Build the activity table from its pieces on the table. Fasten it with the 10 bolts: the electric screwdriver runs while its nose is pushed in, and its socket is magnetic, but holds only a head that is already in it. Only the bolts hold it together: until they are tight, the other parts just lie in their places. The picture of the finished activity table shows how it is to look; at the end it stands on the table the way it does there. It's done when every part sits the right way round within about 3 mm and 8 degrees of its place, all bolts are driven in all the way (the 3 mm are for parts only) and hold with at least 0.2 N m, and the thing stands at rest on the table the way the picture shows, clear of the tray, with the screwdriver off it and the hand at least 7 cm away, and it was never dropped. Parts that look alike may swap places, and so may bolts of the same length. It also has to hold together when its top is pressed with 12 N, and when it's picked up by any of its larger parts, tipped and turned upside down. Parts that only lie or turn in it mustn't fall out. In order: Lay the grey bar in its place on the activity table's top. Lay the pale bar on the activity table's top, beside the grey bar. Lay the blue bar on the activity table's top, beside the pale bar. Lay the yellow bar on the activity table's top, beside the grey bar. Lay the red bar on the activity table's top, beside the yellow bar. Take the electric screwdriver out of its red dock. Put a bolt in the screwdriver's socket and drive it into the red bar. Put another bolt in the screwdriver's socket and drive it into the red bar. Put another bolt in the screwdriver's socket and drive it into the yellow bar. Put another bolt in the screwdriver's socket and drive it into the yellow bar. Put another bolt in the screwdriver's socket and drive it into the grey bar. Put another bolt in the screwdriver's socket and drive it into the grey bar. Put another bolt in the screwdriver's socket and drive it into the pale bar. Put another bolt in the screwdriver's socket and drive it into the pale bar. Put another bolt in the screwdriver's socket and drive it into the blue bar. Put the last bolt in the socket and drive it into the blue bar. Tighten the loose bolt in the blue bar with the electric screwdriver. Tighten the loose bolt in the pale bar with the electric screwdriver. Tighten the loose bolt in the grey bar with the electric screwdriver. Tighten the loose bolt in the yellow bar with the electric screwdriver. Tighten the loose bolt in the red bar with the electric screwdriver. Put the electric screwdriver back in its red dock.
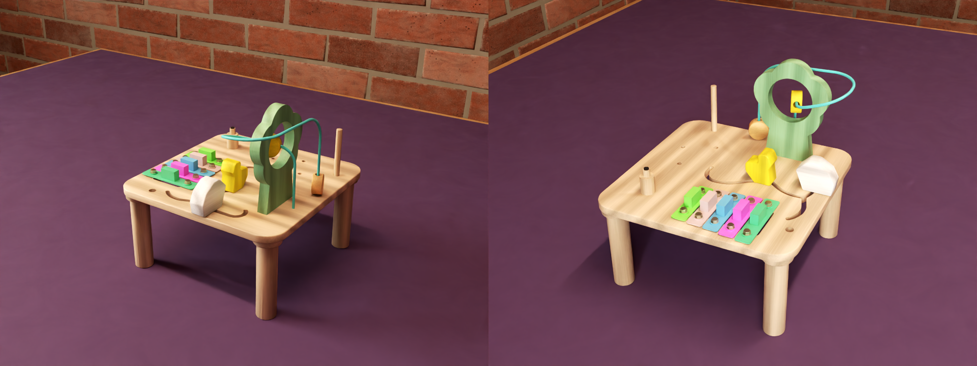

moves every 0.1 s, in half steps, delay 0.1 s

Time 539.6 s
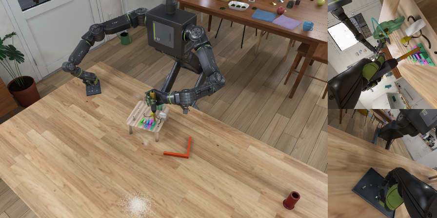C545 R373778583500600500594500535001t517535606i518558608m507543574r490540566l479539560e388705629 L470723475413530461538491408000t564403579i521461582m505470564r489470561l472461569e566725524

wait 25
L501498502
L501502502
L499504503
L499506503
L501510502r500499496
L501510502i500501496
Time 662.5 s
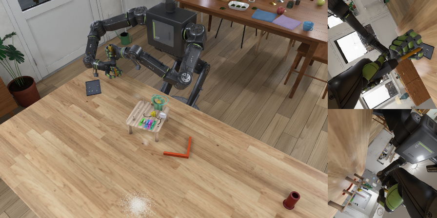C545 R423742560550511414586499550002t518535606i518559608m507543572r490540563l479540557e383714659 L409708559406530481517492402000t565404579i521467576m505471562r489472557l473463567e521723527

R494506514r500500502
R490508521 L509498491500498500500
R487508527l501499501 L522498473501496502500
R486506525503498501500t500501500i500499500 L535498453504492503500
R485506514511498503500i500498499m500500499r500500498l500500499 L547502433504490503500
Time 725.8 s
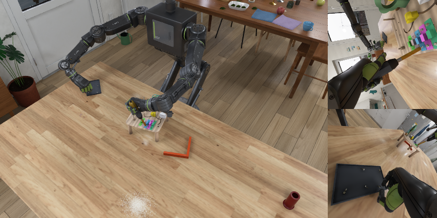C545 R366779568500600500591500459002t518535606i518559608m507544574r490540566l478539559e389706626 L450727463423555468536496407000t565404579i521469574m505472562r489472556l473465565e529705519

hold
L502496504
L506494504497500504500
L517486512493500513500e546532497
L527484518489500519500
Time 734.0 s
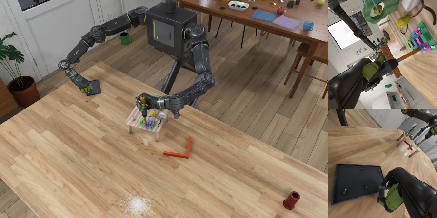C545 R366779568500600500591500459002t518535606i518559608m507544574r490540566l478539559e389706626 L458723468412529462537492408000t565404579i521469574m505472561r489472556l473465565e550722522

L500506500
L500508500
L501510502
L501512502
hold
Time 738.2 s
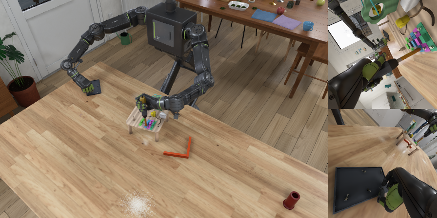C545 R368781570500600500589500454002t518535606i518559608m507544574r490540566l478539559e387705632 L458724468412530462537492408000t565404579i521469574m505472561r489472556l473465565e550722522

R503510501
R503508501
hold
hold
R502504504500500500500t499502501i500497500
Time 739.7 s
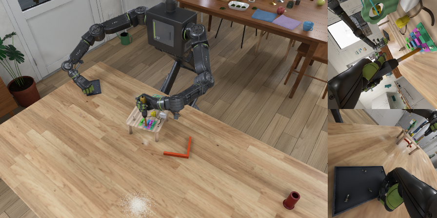C545 R368783570500600500589500454000t518539605i519552607m507544572r490540564l479539557e387706631 L458724468412530462537492408000t565404579i521469574m505472561r489472556l473465565e550722522

R500496504t500502500m500500497r500500497l500500498
R500486504t500501500i500498500m500500497l500500498
R502478504m500500497r500501498l500501498
R503474501i500499499m500500499
R503480501l500501500
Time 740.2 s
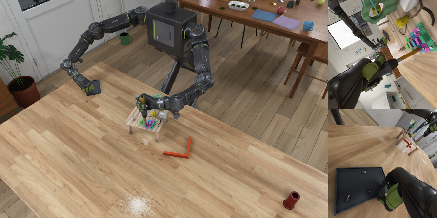C545 R368780570500600500589500454000t518539606i519552608m507544567r490541560l479540554e386705633 L458724468412530462537492408000t565404579i521469574m505472561r489472556l473465565e550722522

Rl500500501
Rm500500501r500500501
Ri500499500
hold
Rm499500501
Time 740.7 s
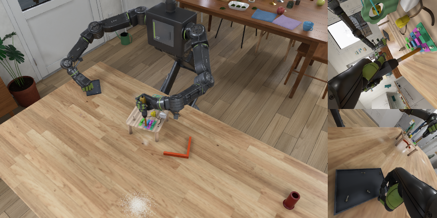C545 R368778570500600500589500454000t518539606i519552608m507544568r490541561l479540555e386703634 L458724468412530462537492408000t565404579i521469574m505472561r489472556l473465565e550722522

hold
Rl500500501
hold
hold
Rr500500501
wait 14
Ri500498499
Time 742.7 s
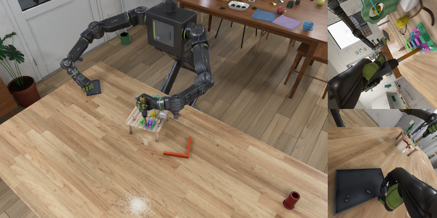C545 R368778570500600500589500454000t518539606i519552608m506544569r490541562l478540556e386703634 L458724468412530462537492408000t565404579i521469574m505472561r489472556l473465565e550722522

hold
hold
hold
hold
hold
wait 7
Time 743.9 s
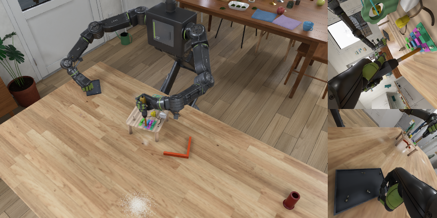C545 R368778570500600500589500454000t518539606i519552608m506544569r490541562l478540556e386703634 L458724468412530462537492408000t565404579i521469574m505472561r489472556l473465565e550722522

hold
hold
R503494501497498499500 L501500502
R501486502494492496500 L504496503
R501478502489486492500 L500496504497500495500e505490497
R502470504485482488500 L483500511493500481500
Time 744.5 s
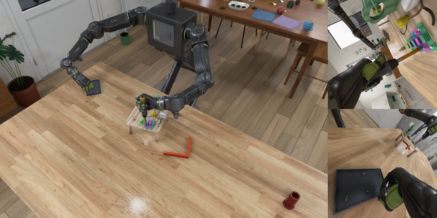C545 R368777570502600498590498456000t518539606i519552608m506544569r490541562l478540556e386703634 L458724468413530462537492408000t565404579i521469574m505472561r489472556l473465565e550722521

R507466505479478486500 L468504516489500470500
R517468503477476485500 L463506519487500466500
R525474501476476483500 L464508518486500464500
R530478501474476484500 L467512515486500464500
R531478504475478486500 L474506511489500470500
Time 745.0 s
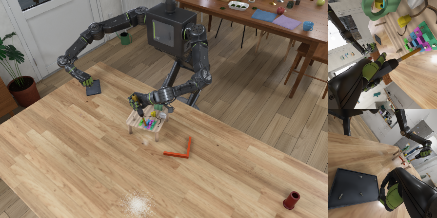C545 R372770569517597481595479477000t518539606i519552608m506544569r490541562l478540556e386705633 L451727471422547458533475409000t565404579i521469574m505472561r489472556l473465565e545715519

R530478507473480487500 L488492508494500483500
R531476504470480486500e497504508 L497474508
R530476502470480486500 L503458514498504501500
R530476501470482489500 L500452527498508505500
R530476502470484489500 L492458547498510510500e513498500
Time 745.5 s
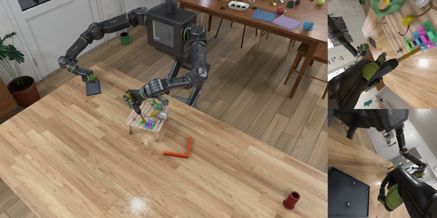C545 R380764569534586462593464503000t518539606i519552608m506544569r490541562l478540556e385707636 L447725473428554456528465411000t565404579i521469574m505472561r489472556l473465565e540710518

R531476504468486489500 L483472563498510510500
R531478504468486489500 L477480570498510510500
R530480502466486490500t500501500 L479486569500510509500
R531478500466488490500 L484490566500510509500
R534478501466490490500 L485490564500510509500
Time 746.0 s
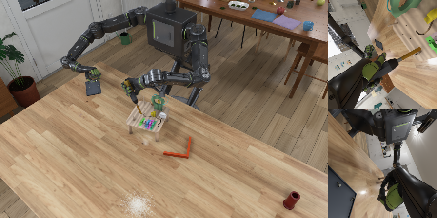C545 R388758568548568444588461528000t518539606i519552608m506544569r490541562l478540556e384708642 L442717489420546462523466409000t565404579i521469574m505472561r489472556l473465565e543713519

R534478501464490491500 L483488560500512509500
R532478502465492493500 L481486559502512508500
R531476500463492494500 L480488562502510508500e493508504
R530476501463494494500 L480490562502510508500
R530476498463494494500 L482490561504512507500
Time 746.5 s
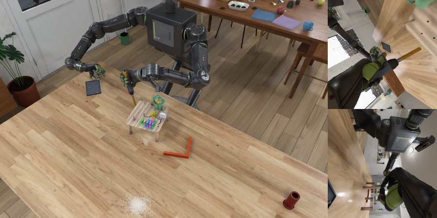C545 R397751568557543430582467547000t518539606i519552608m506544569r490541562l478540556e383711648 L436715506413539470518468407000t565404579i521469574m505472561r489472556l473465565e544717520

R531476500462496497500t500502499 L482490561504512507500
R531478500462498497500 L480488562504512507500
R531478500462498497500 L478488563505510506500
R533478499463498498500 L478488563505510504500
R533480499464500500500 L478490563505512504500
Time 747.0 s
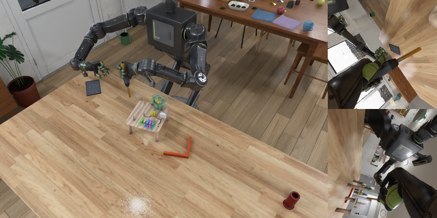C545 R405744567561514422579483559000t518539606i519552608m506544569r490541562l478540556e383715653 L430712522408534480510472405000t565404579i521469574m505472561r489472556l473465565e540721521

R531482495466502499500 L479492560505512506500
R532482488470500499500 L479492560507512505500e476508506
R532488479483500502500 L478492558506510504500
R528490477494500501500 L477490557508510503500
L478492554508512503500
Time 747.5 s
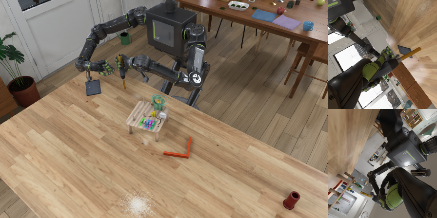C545 R413739564561493421579500561000t518539606i519552608m506544569r490541562l478540556e384718654 L423711539405530491502477403000t565404579i521469574m505472561r489472556l473465565e533723523

L476494550508510503500
L474494549509510500500
R503498501 L472494550509510500500
L469492549509508500500
L469494545510508497500
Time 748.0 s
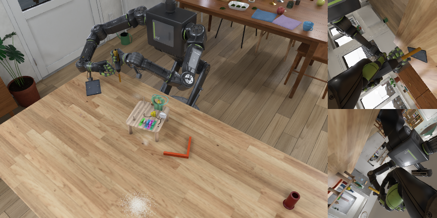C545 R414739562561493421579500561000t518539606i519552608m506544569r490541562l478540556e384718653 L415710553404529503492485401000t565404579i521469574m505472561r489472556l473465565e523725527

L473492540510506497500
L482494531505504497500e475494508
L495494516502502499500
hold
L504496500
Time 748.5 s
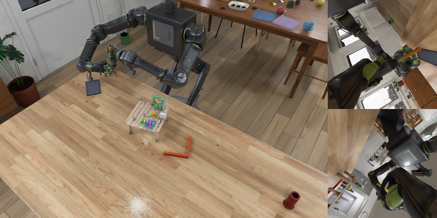C545 R414739562561493421579500561000t518539606i519552608m506544569r490541562l478540556e384718653 L409709563405530509488492401000t565404579i521469574m505472561r489472556l473465565e515725530

hold
L503498501
hold
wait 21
R506502499501502502500 L504496500499498498500
R511508499507506505500 L504496498499492498500
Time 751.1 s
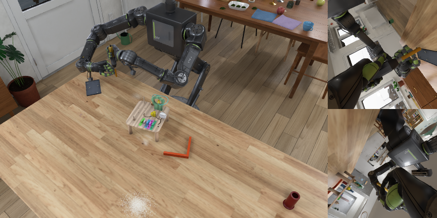C545 R415739562560493421580500561000t518539606i519552608m506544569r490541562l478540556e384718653 L409709562405530509488492401000t565404579i521469574m505472561r489472556l473465565e515725530

R515516499512512510500 L503496496500484500500
R519522497515516512500 L504494494500478500500
R522522495516516510500e495486521 L504494494500474500500
R522514495513514509500 L504494494500476500500
R522508495510510506500 L506496495500480500500
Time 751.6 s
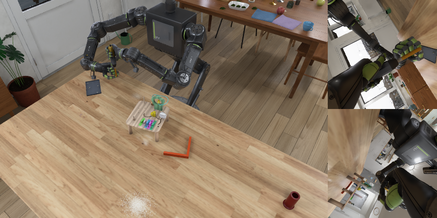C545 R418745561551507414586500551000t518539606i519552608m506544569r490541562l478540556e383716658 L409709560405530492506491401000t565404579i521469574m505472561r489472556l473465565e519725528

R525500496 L504496495500484500500
R523496497 L504496498500490500500
hold
R504496500 L504496500
R503496501
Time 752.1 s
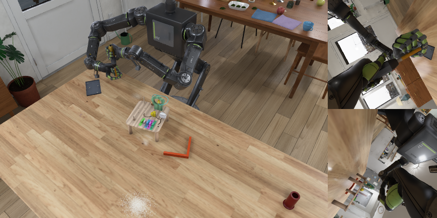C545 R422746560548511413588500548000t518539606i519552608m506544569r490541562l478540556e383715660 L409708559406529483515491402000t565404579i521469574m505472561r489472556l473465565e521724527

hold
L503496501502500499500
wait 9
R504494500500498500500
R504488500502494499500
R504486500502494499500
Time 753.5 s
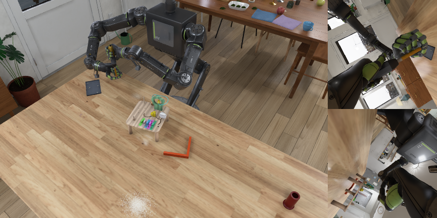C545 R423745560549511413587500549000t518539606i519552608m506544569r490541562l478540556e383715660 L409708559406529483515492402000t565404579i521469574m505472561r489472556l473465565e521724527

R504488498 L504498500
hold
R503494501
R502494504
hold
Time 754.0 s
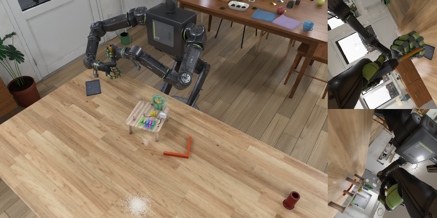C545 R423743560551511414586499551000t518539606i519552608m506544569r490541562l478540556e383714658 L409708559406529483515492402000t565404579i521469574m505472561r489472556l473465565e521724527

R503494501
hold
hold
hold
hold
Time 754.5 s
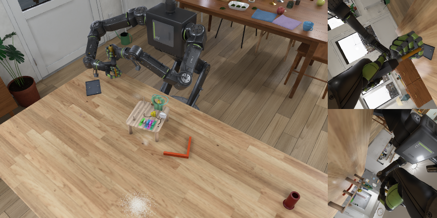C545 R423743560551511414586499551000t518539606i519552608m506544569r490541562l478540556e383714659 L409708559406529483515492402000t565404579i521469574m505472561r489472556l473465565e521724527

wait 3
R502498499500496500500
R500498500500490500500
hold
R503498501500504500500
R503496501500512500500
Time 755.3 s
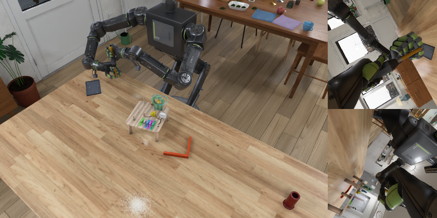C545 R423743560554511417584499554000t518539606i519552608m506544569r490541562l478540556e383714657 L409708559406529483515492402000t565404579i521469574m505472561r489472556l473465565e521724527

R504496503501516502500
hold
R503498501498496501500
R502498499498490501500
R501498497500492500500
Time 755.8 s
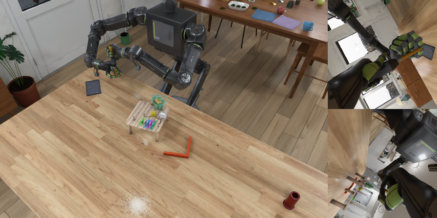C545 R423743560548511413587499549000t518539606i519552608m506544569r490541562l478540556e383714660 L409708559406529483515492402000t565404579i521469574m505472561r489472556l473465565e521724527

R504498498500494500500
hold
hold
hold
hold
